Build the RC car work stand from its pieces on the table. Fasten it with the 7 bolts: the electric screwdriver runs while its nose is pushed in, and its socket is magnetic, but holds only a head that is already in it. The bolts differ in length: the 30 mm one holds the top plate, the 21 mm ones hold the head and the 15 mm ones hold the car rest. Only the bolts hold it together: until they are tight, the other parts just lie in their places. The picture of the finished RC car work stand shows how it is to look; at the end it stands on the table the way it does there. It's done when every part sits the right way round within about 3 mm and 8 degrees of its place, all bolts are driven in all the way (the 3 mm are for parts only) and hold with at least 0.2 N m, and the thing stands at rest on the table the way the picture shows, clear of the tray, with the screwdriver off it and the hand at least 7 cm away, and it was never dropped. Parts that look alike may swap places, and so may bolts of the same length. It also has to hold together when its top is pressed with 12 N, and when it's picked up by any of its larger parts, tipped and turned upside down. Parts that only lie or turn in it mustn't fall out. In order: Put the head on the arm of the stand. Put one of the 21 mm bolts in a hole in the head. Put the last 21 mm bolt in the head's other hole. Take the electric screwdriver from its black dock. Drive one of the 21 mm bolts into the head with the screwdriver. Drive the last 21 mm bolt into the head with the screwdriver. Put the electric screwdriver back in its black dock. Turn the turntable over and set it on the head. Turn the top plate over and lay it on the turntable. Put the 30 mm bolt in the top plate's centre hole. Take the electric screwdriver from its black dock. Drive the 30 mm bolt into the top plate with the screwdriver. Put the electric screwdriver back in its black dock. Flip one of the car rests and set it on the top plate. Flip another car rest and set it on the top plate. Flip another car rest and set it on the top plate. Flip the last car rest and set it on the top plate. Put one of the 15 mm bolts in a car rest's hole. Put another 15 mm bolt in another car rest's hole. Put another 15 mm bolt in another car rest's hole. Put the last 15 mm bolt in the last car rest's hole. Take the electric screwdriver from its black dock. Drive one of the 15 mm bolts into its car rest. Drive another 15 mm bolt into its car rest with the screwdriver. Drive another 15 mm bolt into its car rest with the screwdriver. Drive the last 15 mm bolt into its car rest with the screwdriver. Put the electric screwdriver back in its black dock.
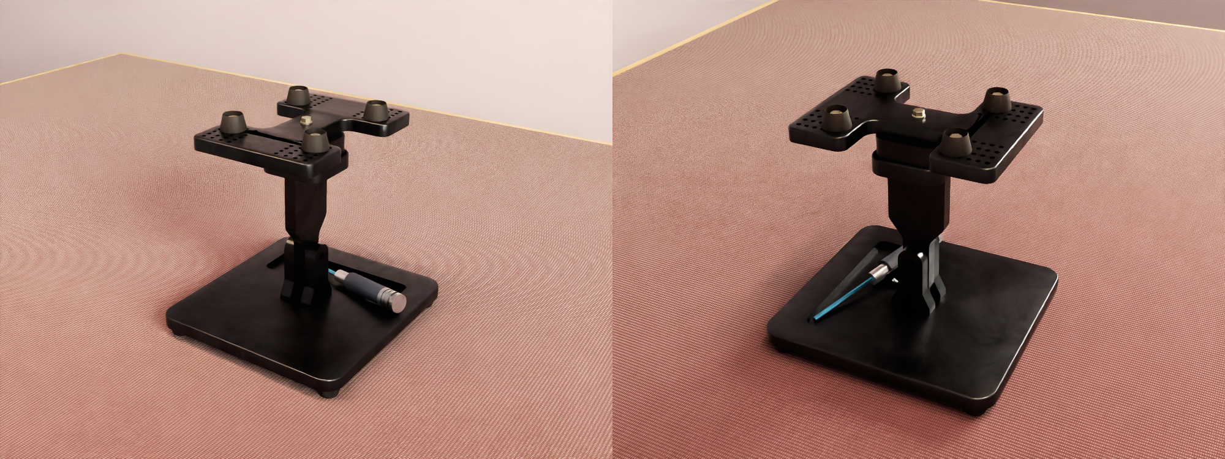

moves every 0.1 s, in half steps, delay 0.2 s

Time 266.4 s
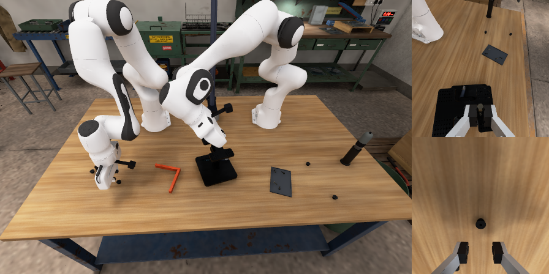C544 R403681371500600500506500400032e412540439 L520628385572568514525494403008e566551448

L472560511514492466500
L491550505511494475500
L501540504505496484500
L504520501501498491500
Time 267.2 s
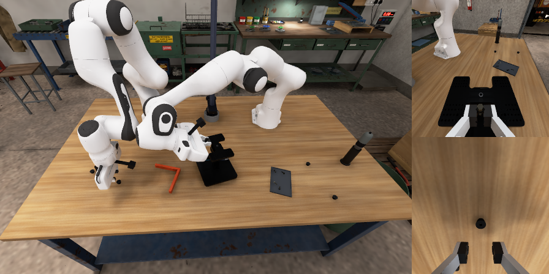C544 R403681371500600500506500400032e412540439 L509641388588537530532501405008e544588439

hold
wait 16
L507500502
L514502504
L523502507
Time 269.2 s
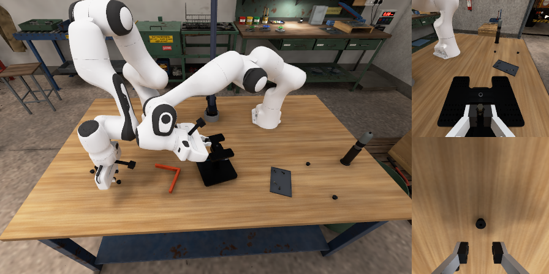C544 R403681371500600500506500400032e412540439 L509641388588537530532500405008e544588439

L531506511
L534506512
L531508511
L519506506
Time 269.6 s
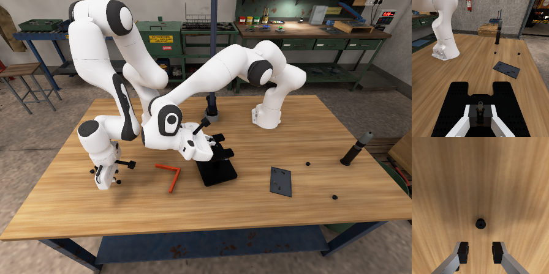C544 R403681371500600500506500400032e412540439 L515642390588536530532500405008e548580439

L509504501
hold
hold
L502500499
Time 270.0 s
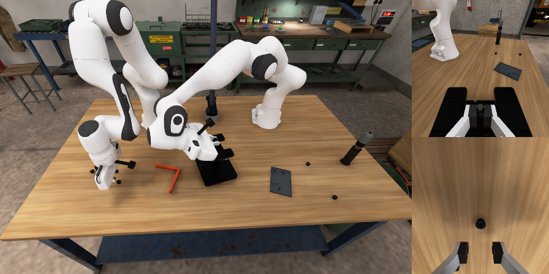C544 R403681371500600500506500400032e412540439 L518643391588537530532500405008e550575439

hold
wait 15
L500502500
L500502500501500502500
L500504500
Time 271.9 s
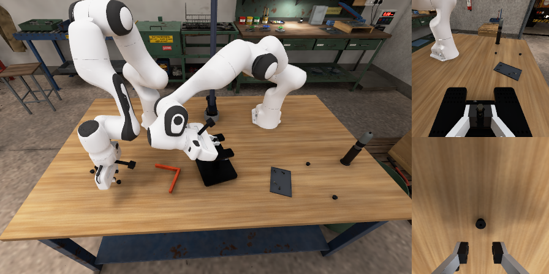C544 R403681371500600500506500400032e412540439 L518644391588537530532500405008e551574439

L500502500
L498504501
hold
L500502500
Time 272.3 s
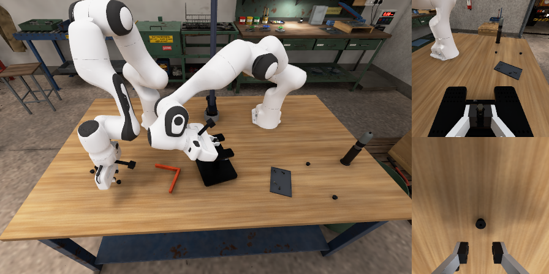C544 R403681371500600500506500400032e412540439 L518644391588538530532501405008e551574439

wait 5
L500502500
L500504500
hold
hold
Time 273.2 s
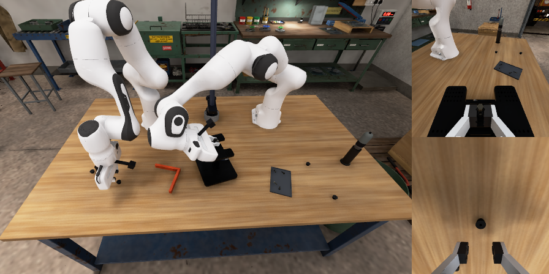C544 R403681371500600500506500400032e412540439 L518645391588538530532501405008e551574439

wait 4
L500502500
L500504500
hold
L500502500
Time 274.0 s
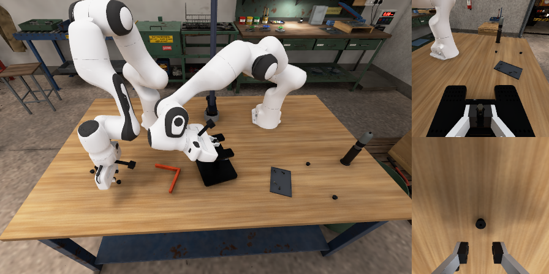C544 R403681371500600500506500400032e412540439 L518645391588538530532501405008e551575439

L500502500
hold
L500502500
hold
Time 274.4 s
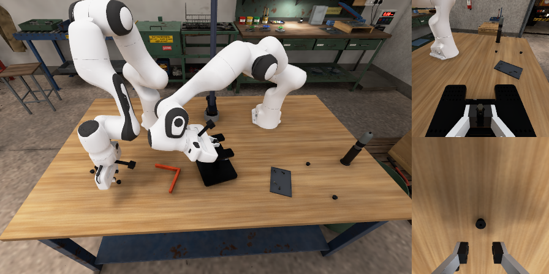C544 R403681371500600500506500400032e412540439 L518646391588538530532501405008e551575439

hold
hold
L500500500500500500507
hold
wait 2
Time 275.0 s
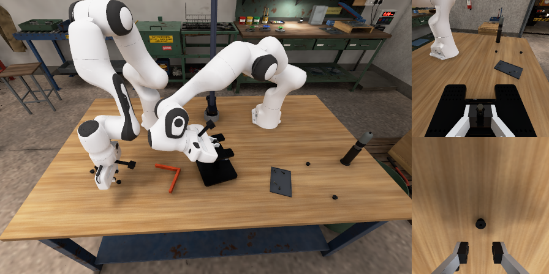C544 R403681371500600500506500400032e412540439 L518646391588538530532501405011e550575439

hold
L500496500
L498490501
L491482499
L484478495
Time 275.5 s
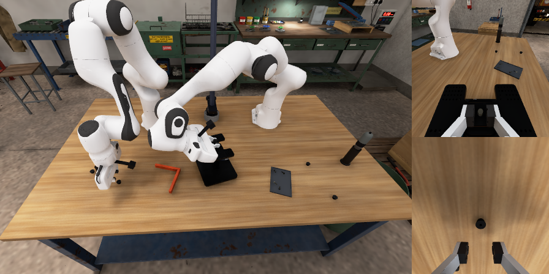C544 R403681371500600500506500400032e412540439 L518646391588537530532501405015e551575439

L472480491
L464484487
L466490488
L476494491
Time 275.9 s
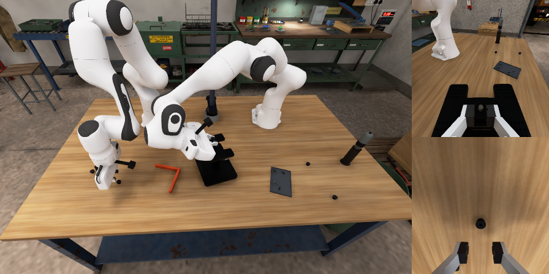C544 R403681371500600500506500400032e412540439 L515642390588538530532501405015e549577439

L486496496
hold
hold
hold
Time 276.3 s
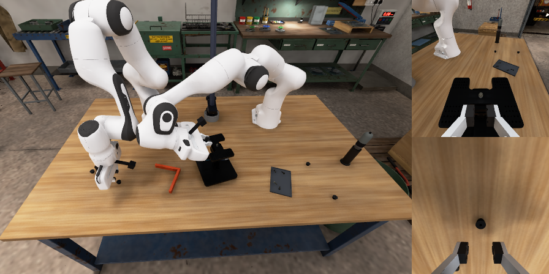C544 R403681371500600500506500400032e412540439 L509640388587538530532501405015e545586439

hold
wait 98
L502498499
L506492498499500503500
L516482497497500505505
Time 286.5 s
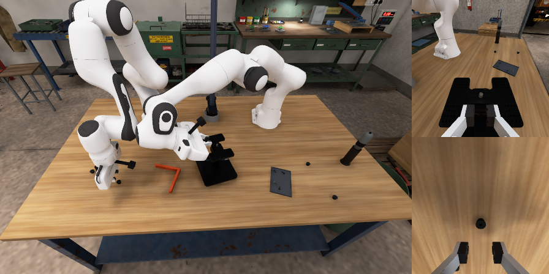C544 R403681371500600500506500400032e412540439 L509640388588538530532501405015e545587439

L533472497496500512500
L552470499495500516500
L574468500491498524500
L588476504489498529503
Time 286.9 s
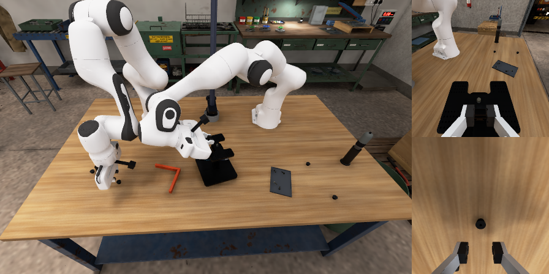C544 R403681371500600500506500400032e412540439 L513637388586541529532501405019e549578439

L594478504487498532500
L594486509487498532504
L597490505487498532500
L597492505487496532503
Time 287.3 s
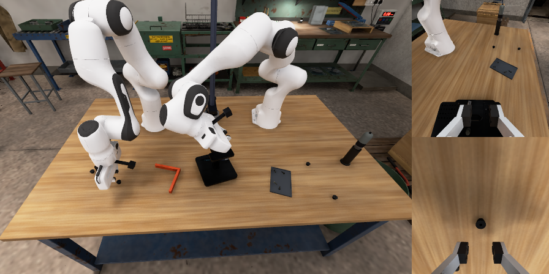C544 R403681371500600500506500400032e412540439 L530632389577558526532500405023e567552446

L597492507487496530500
L598492509486496528503
L600494509486494526500
L599496507487492525504
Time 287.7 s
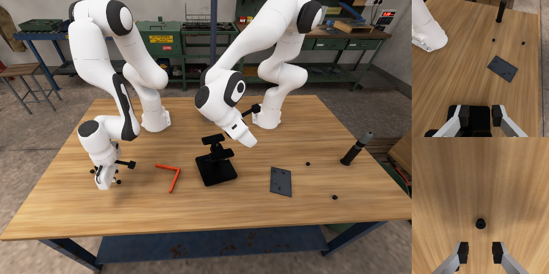C544 R403681371500600500506500400032e412540439 L550630390563575522534498406030e586536460

L597494507487490525500
L597496507487490523503
L598496509486488522500
L599496511486486520503
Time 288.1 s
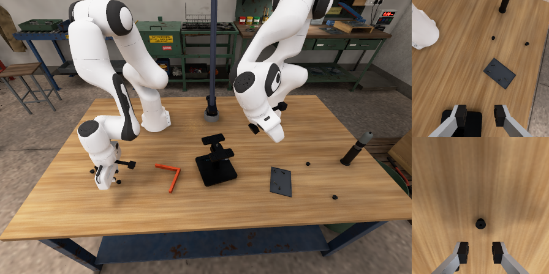C544 R403681371500600500506500400032e412540439 L571629392547587517540496408037e600530476

L598496509487484517500
L600496509489482516504
L601498510488480515500
L601498510488480515503
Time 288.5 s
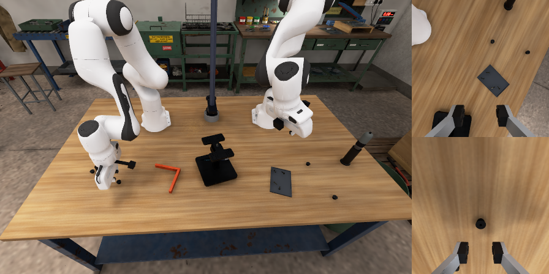C544 R403681371500600500506500400032e412540439 L592629393532594512549494413043e609529491

L599500511489478512500
L600500509489476512503e520508533
L598500509491474511500
L598500509491472510504
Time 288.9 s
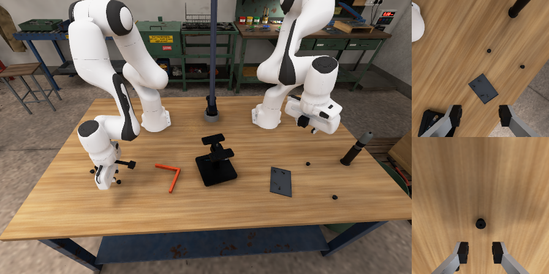C544 R403681371500600500506500400032e412540439 L613628396521598508562493422050e614530501

L598500509492470507500
L600502509494468506500
L600502509494466506500
L600502509494466506503
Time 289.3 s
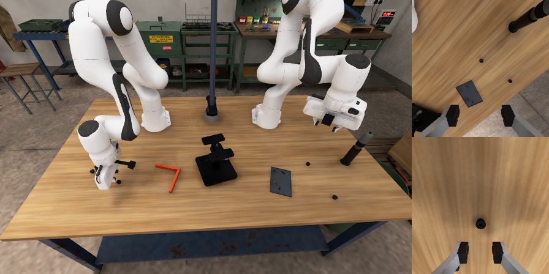C544 R403681371500600500506500400032e412540439 L634628398511599504577494437057e616531506

L600502509495466504500
L598504509497464503500
L598504509497462503500
L600506509497462503500
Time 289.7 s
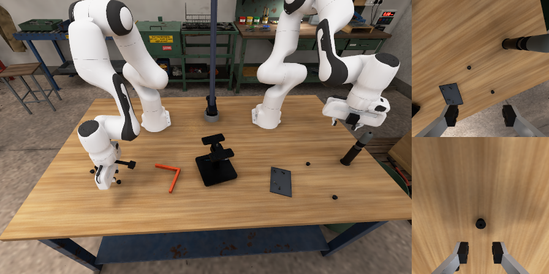C544 R403681371500600500506500400032e412540439 L655629400505600502591496458060e617531503

L601508510497462503500
L594510511497464503500
L583512508499468503500
L565514506500474500500
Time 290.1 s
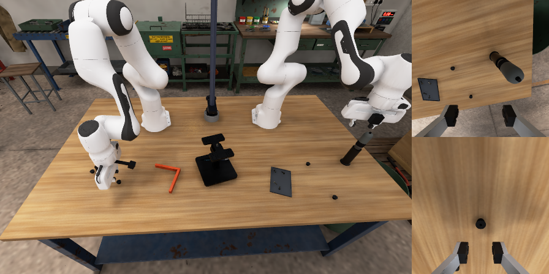C544 R403681371500600500506500400032e412540439 L676630402502600501599499484060e618530494

L544512504500484500500
L526508502499490498500
L513504500499496498500
hold
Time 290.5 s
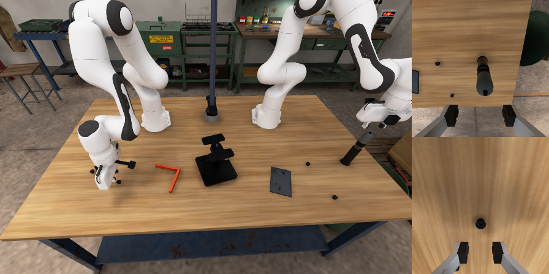C544 R403681371500600500506500400032e412540439 L690633403499600501600500504060e620530485

hold
hold
hold
hold
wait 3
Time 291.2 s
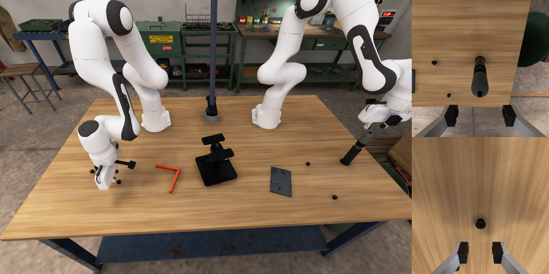C544 R403681371500600500506500400032e412540439 L691633403500600500600500505060e620530484

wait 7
L500506500
L500512500
L498526501
L498538501
L499548503
L501550502
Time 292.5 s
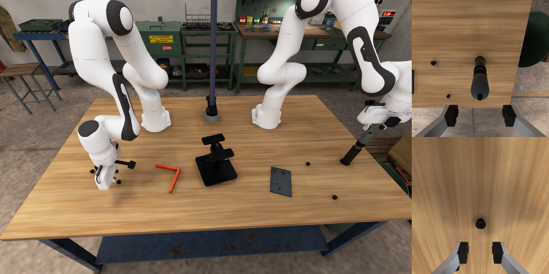C544 R403681371500600500506500400032e412540439 L691636403500600500600500505060e620530482

L500542500
L500534500
L500520500
L500512500
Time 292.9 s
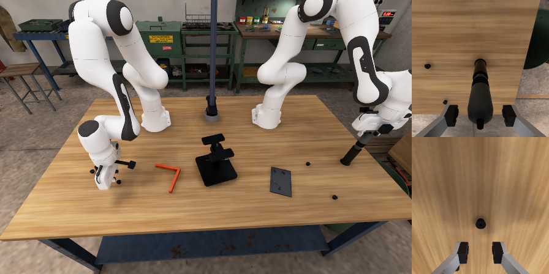C544 R403681371500600500506500400032e412540439 L691646404500600501600500505060e621531474

hold
hold
L500500500500500500460
L500500500500500500460
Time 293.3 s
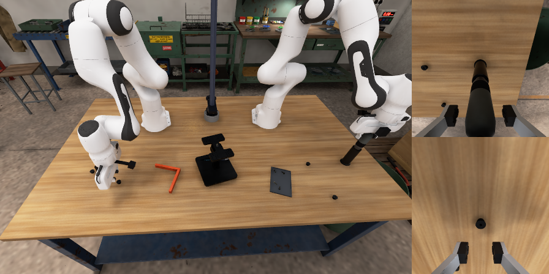C544 R403681371500600500506500400032e412540439 L691649404500600500600500505060e621531472

L500500500500500500460
L500500500500500500460
L500500500500500500460
L500500500500500500490
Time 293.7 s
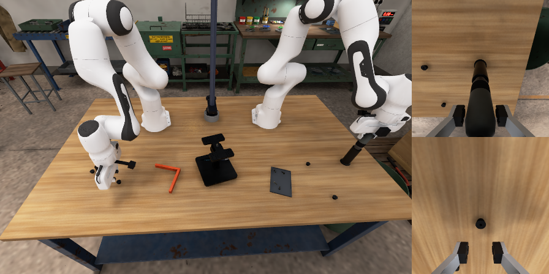C544 R403681371500600500506500400032e412540439 L691649403500600500600500505036e621531472

L500500500500500500490
L500500500500500500490
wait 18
L500496500
L500488500
L500472500
L500448500
L500430500
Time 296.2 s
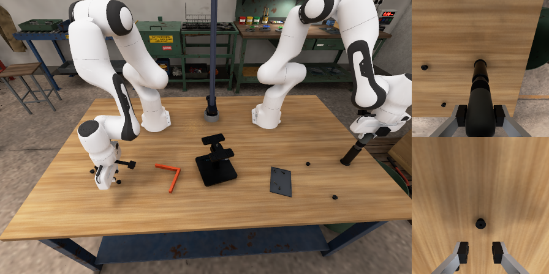C544 R403681371500600500506500400032e412540439 L691648404500600501600500505036e621531472

L500416500
L498410501
L493408498
L482414496
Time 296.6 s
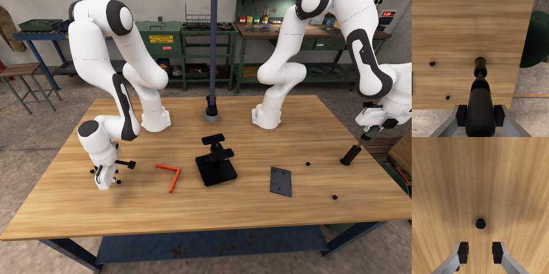C544 R403681371500600500506500400032e412540439 L691635404500600500600500505036e620530483

L460426494e494504557
L439438493
L417452492
L403464493
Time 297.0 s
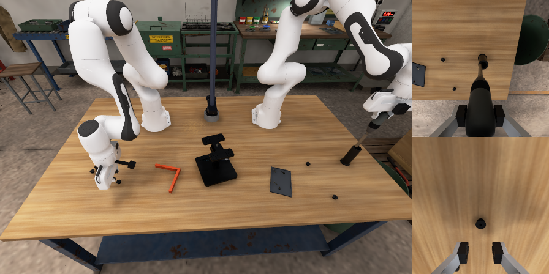C544 R403681371500600500506500400032e412540439 L687618403500600500600500506036e618530495

L396472491
L396476491
L396480491
L396482491
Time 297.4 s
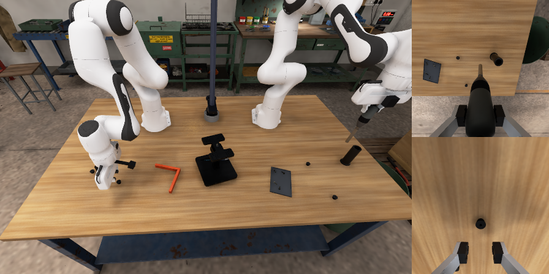C544 R403681371500600500506500400032e412540439 L668610402501600500600499506036e615532507

L394482491
L394484491
L393484490
L394488491
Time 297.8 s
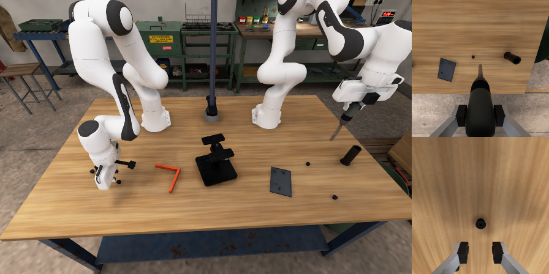C544 R403681371500600500506500400032e412540439 L646606400501600501600499506036e613533514

L393486490
L393488490
L391488490
L391488490e506498492
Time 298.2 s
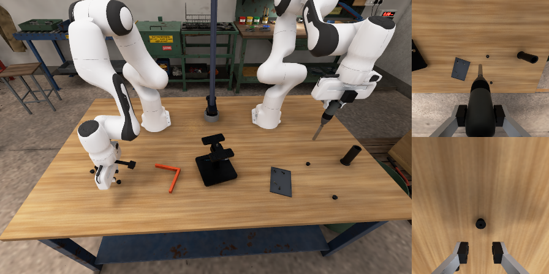C544 R403681371500600500506500400032e412540439 L624603398501600500600499506036e612534517

L393488490
L393488490
L391490490
L391490490
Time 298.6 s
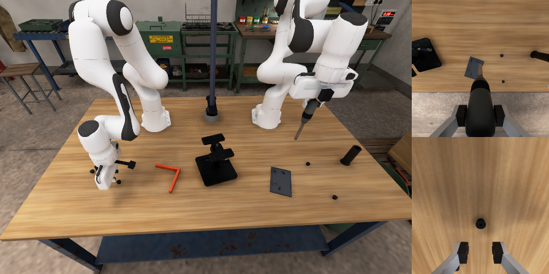C544 R403681371500600500506500400032e412540439 L602601396501600500600499506036e612534515

L393492490
L391494490
L392494492
L392492492
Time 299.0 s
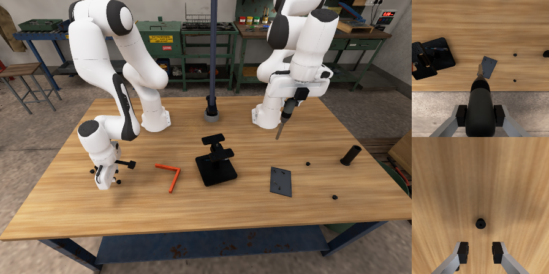C544 R403681371500600500506500400032e412540439 L580599394501600501600499506036e610532510

L395492489
L393494490
L393496490
L393498490
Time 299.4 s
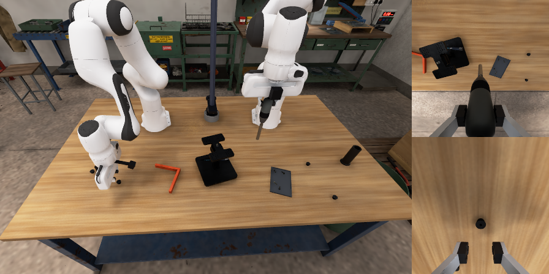C544 R403681371500600500506500400032e412540439 L558598393501600501600499506036e606530501

L396500491
L398502490
L408506491
L424510494
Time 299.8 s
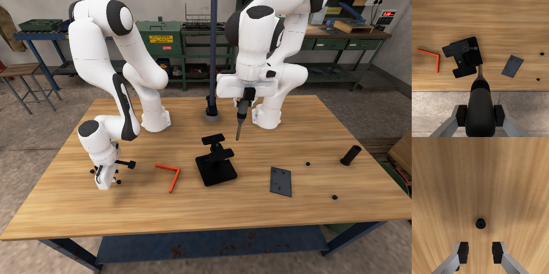C544 R403681371500600500506500400032e412540439 L536597391501600501600499506036e601529490

L448510496
L469506496
L487502498
hold
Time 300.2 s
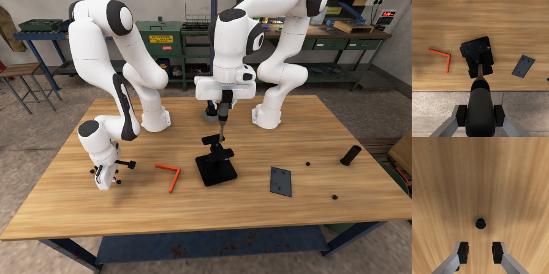C544 R403681371500600500506500400032e412540439 L520599389501600501600499505036e596530480

hold
hold
hold
hold
hold
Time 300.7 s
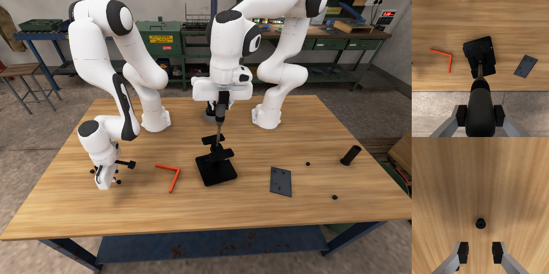C544 R403681371500600500506500400032e412540439 L518600389500600501600500505036e595530479

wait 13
L499502503
L499506504
L499510509
L497514511
L497512509
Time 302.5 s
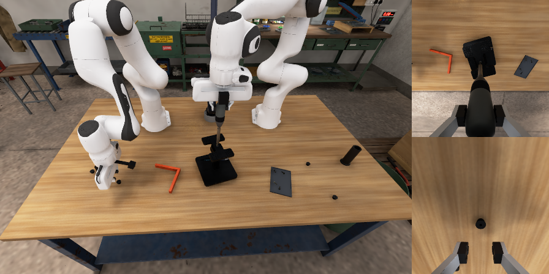C544 R403681371500600500506500400032e412540439 L518601390500600500600500505036e595530479

L499508503
hold
hold
hold
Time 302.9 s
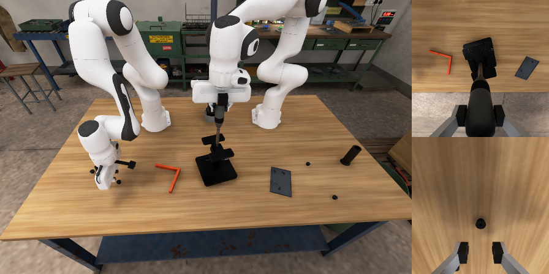C544 R403681371500600500506500400032e412540439 L517603391500600500600500505036e595530480

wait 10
L500500500
L500502500
hold
L500500500
L500500500
hold
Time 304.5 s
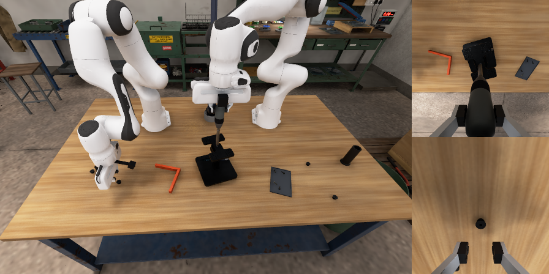C544 R403681371500600500506500400032e412540439 L518604391500600501600500505036e595530480

L500500500
L500500500
L500502500
hold
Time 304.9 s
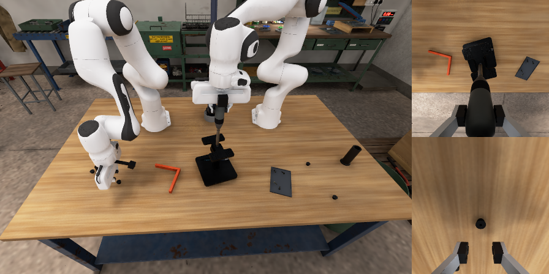C544 R403681371500600500506500400032e412540439 L518604391500600501600500505036e595530480

hold
hold
hold
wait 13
L503500501
